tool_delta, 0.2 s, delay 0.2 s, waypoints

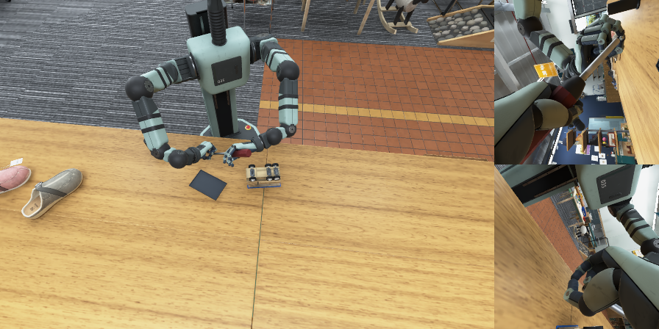R -164 877 543, 42 91 7, 38 -24 89, 0, tips 15 34 90, 16 44 91, 5 36 58, -8 35 51. L -74 801 453, -48 46 -74, 83 51 -22, 0, tips 15 -54 98, 18 -65 105, 4 -33 102, -10 -49 102. Base. Camera 983, -1 87 49, 100 1 0

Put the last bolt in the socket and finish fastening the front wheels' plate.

R497502497496500516500t500503498i501498498m500500501r500499501 L500500500500500500500t502478484i500508499m501507495r500499500 B500500500
